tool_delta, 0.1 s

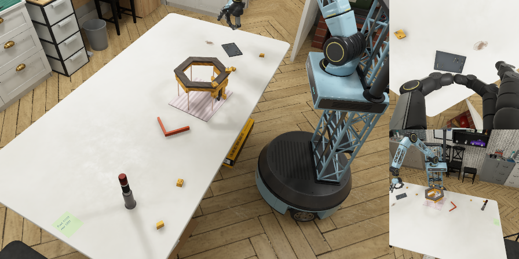R 231 969 1785, -9 99 12, -47 -15 87, 0, tips 0 -14 158, 30 100 174, 0 9 160, -30 100 174. Base. Camera 1154, 0 73 68, 100 0 0

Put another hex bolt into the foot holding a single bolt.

R502489462502514488500t500504498i500500500m500495497r500500499 B500500500
